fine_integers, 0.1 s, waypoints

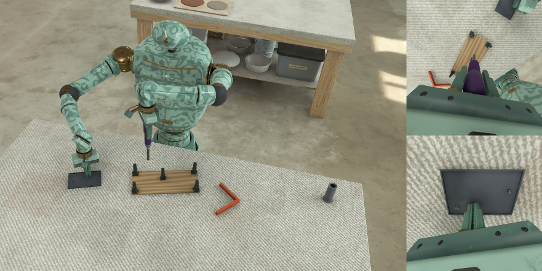R 547 -271 15, 0 0 -100, 59 -81 0, 2. L 523 16 310, 0 -1 -100, -82 -57 0, 35. Base. Camera 1794 445 1441, -76 -12 -65, -21 98 7
54716,-27106,1501,-29841,-9784,27,152,52293,1576,30977,27815,-14482,114,3503,0,0,0

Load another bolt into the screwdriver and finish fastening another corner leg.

54641,-27039,2568,-29882,-9652,15,23,52349,1618,31041,27840,-14425,43,2505,20,-60,0
